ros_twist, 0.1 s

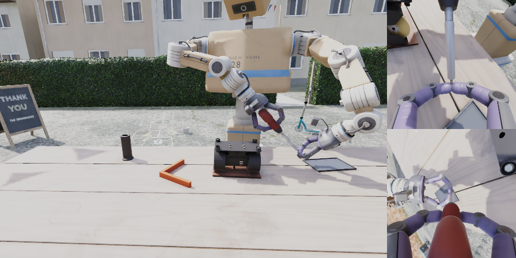R 390 122 151, 2 69 -72, -31 -68 -66, 23, tips 0 -21 130, 0 19 130. L 389 207 55, -39 -65 -66, -92 27 27, 0, tips 0 8 128, 0 -7 129. Base. Camera 1175 14 366, -93 -25 -28, -25 97 -2

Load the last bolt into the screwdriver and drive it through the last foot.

right_twist: {linear: {x: -0.003, y: -0.005, z: 0.001}, angular: {x: 0.03, y: -0.11, z: 0.12}}
right_gripper: {position: 0.008}
right_thumb: {thumb_x: 0.000, thumb_y: 0.000, thumb_z: 0.000}
right_index: {index_x: 0.000, index_y: 0.000, index_z: 0.000}
left_twist: {linear: {x: 0.000, y: 0.000, z: 0.000}, angular: {x: 0.00, y: 0.00, z: 0.00}}
left_gripper: {position: 0.000}
left_thumb: {thumb_x: 0.000, thumb_y: 0.000, thumb_z: 0.000}
left_index: {index_x: 0.000, index_y: 0.000, index_z: 0.000}
cmd_vel: {linear: {x: 0.000, y: 0.000}, angular: {z: 0.00}}
